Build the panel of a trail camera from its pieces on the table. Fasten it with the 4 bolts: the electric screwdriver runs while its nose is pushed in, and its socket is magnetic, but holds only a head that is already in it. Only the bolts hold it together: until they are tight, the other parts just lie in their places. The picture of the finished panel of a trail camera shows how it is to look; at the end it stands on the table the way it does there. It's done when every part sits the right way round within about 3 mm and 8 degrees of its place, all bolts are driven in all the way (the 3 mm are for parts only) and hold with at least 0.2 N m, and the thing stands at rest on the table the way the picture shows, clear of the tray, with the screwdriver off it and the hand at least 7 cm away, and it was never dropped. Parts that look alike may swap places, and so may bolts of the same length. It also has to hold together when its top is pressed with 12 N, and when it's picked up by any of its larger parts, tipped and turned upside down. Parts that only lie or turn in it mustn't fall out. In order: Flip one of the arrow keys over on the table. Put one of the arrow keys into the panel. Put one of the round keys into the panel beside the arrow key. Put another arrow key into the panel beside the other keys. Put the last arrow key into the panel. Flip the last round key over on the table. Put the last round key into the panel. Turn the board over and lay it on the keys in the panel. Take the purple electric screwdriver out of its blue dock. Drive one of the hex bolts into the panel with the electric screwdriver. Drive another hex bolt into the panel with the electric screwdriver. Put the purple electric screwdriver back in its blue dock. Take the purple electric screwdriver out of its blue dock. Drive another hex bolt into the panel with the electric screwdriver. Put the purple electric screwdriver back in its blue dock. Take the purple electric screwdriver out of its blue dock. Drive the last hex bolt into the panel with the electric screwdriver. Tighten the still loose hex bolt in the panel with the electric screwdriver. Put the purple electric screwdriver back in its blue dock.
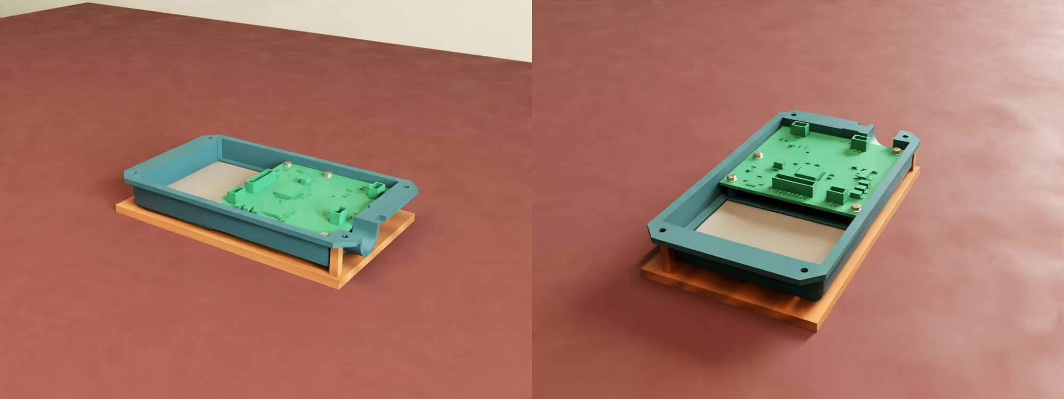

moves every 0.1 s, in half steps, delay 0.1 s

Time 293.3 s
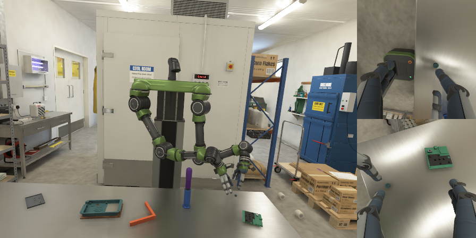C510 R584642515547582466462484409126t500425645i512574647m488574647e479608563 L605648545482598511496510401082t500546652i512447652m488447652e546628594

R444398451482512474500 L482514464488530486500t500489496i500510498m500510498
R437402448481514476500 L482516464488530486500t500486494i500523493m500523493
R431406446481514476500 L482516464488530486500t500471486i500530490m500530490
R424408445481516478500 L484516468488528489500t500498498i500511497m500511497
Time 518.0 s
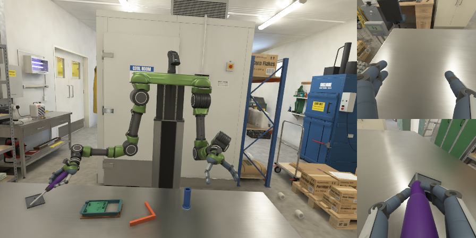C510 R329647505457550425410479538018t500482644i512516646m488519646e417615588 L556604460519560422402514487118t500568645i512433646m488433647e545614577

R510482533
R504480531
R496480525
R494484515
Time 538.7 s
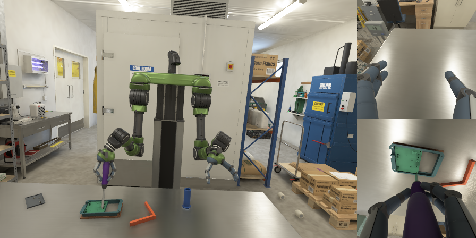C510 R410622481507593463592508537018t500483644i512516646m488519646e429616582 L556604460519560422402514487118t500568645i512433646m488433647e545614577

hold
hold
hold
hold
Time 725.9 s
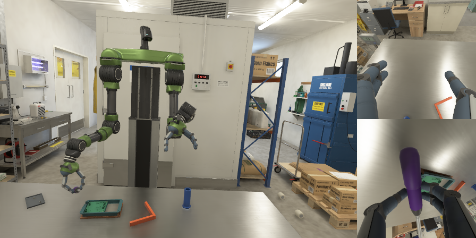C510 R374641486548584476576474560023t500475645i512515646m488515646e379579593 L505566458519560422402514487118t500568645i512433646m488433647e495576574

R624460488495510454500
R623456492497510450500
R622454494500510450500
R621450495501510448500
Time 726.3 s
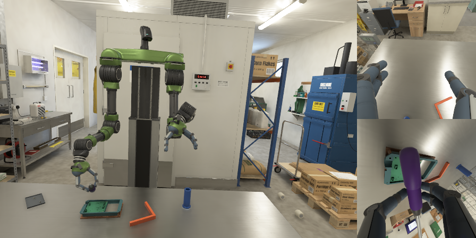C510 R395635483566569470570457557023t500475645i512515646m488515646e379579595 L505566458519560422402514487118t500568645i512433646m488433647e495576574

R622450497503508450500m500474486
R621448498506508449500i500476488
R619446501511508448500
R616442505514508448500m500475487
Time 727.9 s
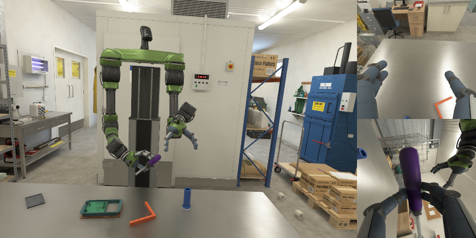C510 R470597489591486462482402495023t500475645i512514645m488514645e380579589 L505566458519560422402514487118t500568645i512433646m488433647e495576574

R595454513566498455500
R591462515568498459500i500477489
R589466514570496463500
R587474517571494465500
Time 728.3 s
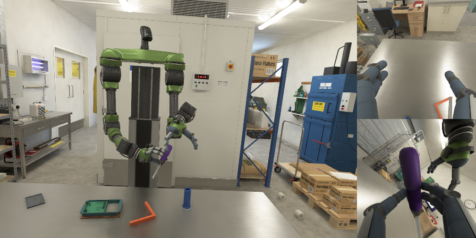C510 R487589491587479454458421456023t500475645i512514645m488514645e385578582 L505566458519560422402514487118t500568645i512433646m488433647e495576574

R587476517571494468500
R584482521573492472500
R583484519574490475500
R580488520574490478500
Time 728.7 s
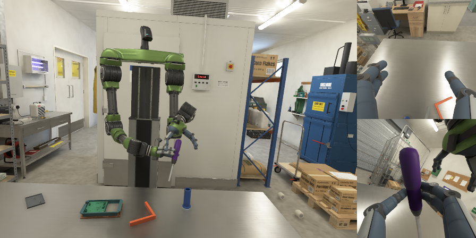C510 R499587493585484450450449431023t500475645i512514645m488514645e390577578 L505566458519560422402514487118t500568645i512433646m488433647e495576574

R579490521572488481500
R572492521565490483500
R561494518555490486500
R546496515542492491500
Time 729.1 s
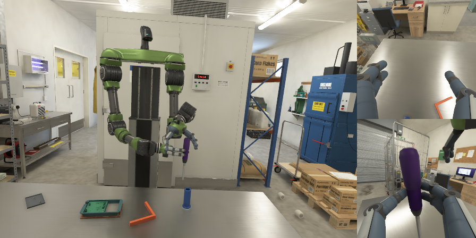C510 R512586496587495451451485414023t500475645i512514645m488514645e396575573 L505566458518560422402514487118t500568645i512433646m488433647e495576574

R529498512529494494500
R514496508
R504498505
hold
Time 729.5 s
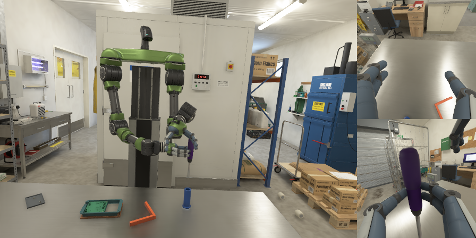C510 R518586498588500453453501412023t500475645i512514645m488514645e400574570 L505566458518560422402514487118t500568645i512433646m488433647e495576574

hold
R499496502
hold
R499498502t500528489 L498500503
R498508503e501510498 L498510503e501512498
R498526503e501528498 L498526503e501528498
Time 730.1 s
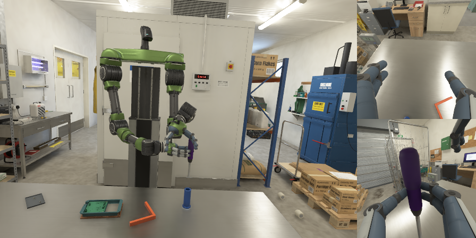C510 R518586498588500453453501412023t500475645i512514645m488514645e400574570 L505566458518560422402514487118t500568645i512433646m488433647e495576574

R498544503e501548498 L498544503e500548497
R499556502e501558498 L499554502e501558496
R497554500e501560498 L497556500e501560496
R497544500e501550498 L497546500e501550496
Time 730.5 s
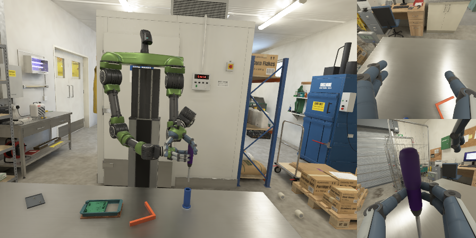C510 R518594498588500453453501412023t500475645i512514645m488514645e400580570 L505574458518560422402514487118t500568645i512433646m488433647e495582575

R498526503
R498510503 L498510503
hold
hold
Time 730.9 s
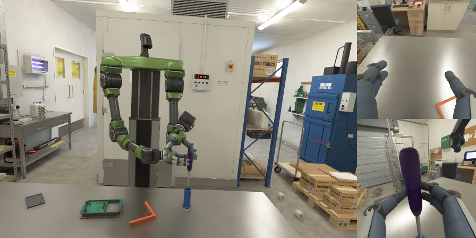C510 R518598498588500453453501412023t500475645i512514645m488514645e400586570 L505578458518560422402514487118t500568645i512433646m488433647e495588574

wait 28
Rm500476488
hold
hold
hold
hold
hold
hold
hold
hold
hold
hold
hold
hold
hold
hold
hold
hold
hold
hold
hold
hold
hold
hold
R498500503
R496506502501500498500
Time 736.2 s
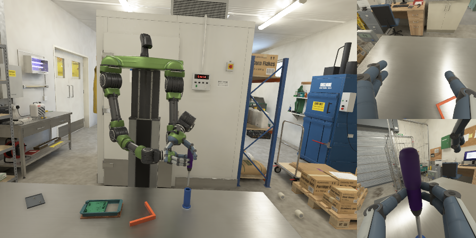C510 R518598498588500453453501412023t500475645i512514645m488514646e400586570 L505579458518560422402514487118t500568645i512433646m488433647e495588574

R496516502
R495532504
R495548504501500498500
R496564505
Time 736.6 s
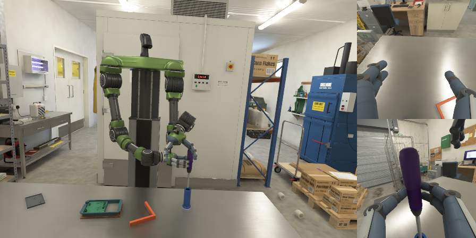C510 R518602498588500453453502412023t500475645i512514645m488514646e401586570 L505579458518560422402514487118t500568645i512433646m488433647e495588574

R498574503t500529488
R499580504
R499580504
R500572503
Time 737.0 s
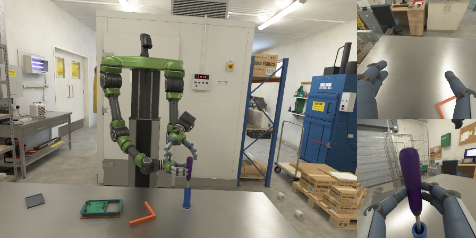C510 R518615498588500453453503412023t500475645i512514645m488514646e403585567 L505579458518560422402514487118t500568645i512433646m488433647e495588574

R500560503
R499544502
R499534502
R497526500
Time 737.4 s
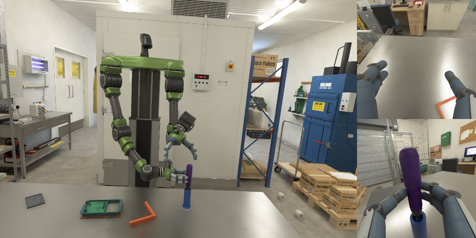C510 R518624498588500453453503412023t500475645i512514645m488514646e407582563 L505579458518560422402514487118t500568645i512433646m488433647e495588574

R497522500
R497514500
R496510502
hold
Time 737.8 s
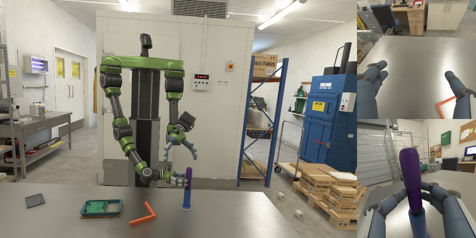C510 R518628498588500453453503412023t500475645i512514645m488514646e410580560 L505579458518560422402514487118t500568645i512433646m488433647e495588574

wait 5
R499498502
hold
hold
hold
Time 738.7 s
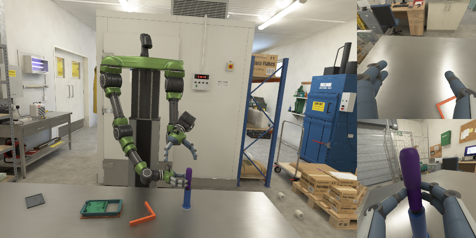C510 R518629498588500453453503412023t500475645i512514646m488514645e411579559 L505579458518560422402514487118t500568645i512433646m488433647e495588574

R499500502t500516495i500487495m500486494
Rt500502500i500499500m500499500
Rt500499500i500501500m500501500
Rt500498500i500502500m500502500
Rt500497500i500503500m500503500
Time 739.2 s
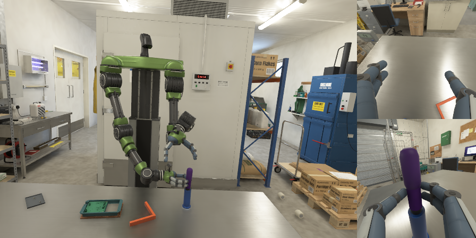C510 R518629498588500453453503412026t500473645i512516646m488516646e411579559 L505579458518560422402514487118t500568645i512433646m488433647e495588574

Rt500493500i500511500m500511500
Rt500491500i500514500m500514500
Rt500495500
Rt500500501
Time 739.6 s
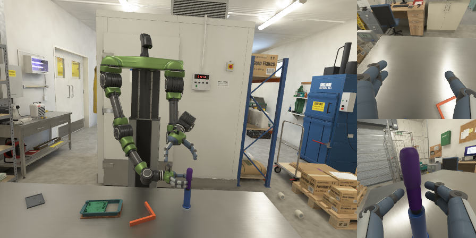C510 R518629498588500453453503412047t500464645i512528646m488529646e411579559 L505579458518560422402514487118t500568645i512433646m488433647e495588574

Rt500503500
R494498505t500495500i500509500m500509500
R486498509m500509501
R470498517t500494500i500508500
R454496525t500492500i500508500m500508500
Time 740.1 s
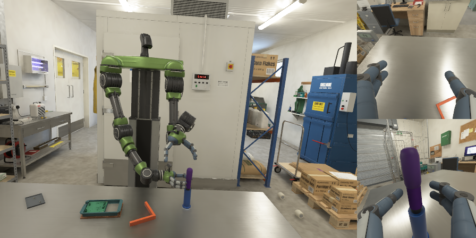C510 R517629499588500453453503412059t500461645i512537646m488538647e409581561 L505579458518560422402514487118t500568645i512433646m488433647e495588574

R444496531i500507500
R451496528t500494500i500506500m500506500
R464498521
hold
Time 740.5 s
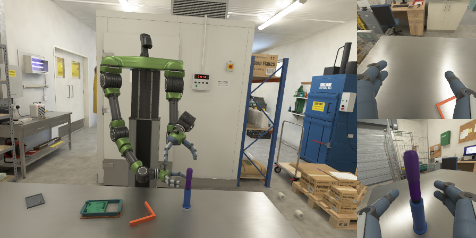C510 R510629502588500453453502412072t500455645i512544646m488544646e402585567 L505579458518560422402514487118t500568645i512433646m488433647e495588574

hold
hold
hold
hold
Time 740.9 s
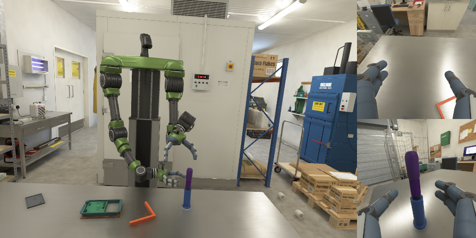C510 R508629503588500453453503412075t500453645i512546646m488546647e400586569 L505579458518560422402514487118t500568645i512433646m488433647e495588574

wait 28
R494496501
R487490498496502502500
R476482492494502505500
R459472484488504509500
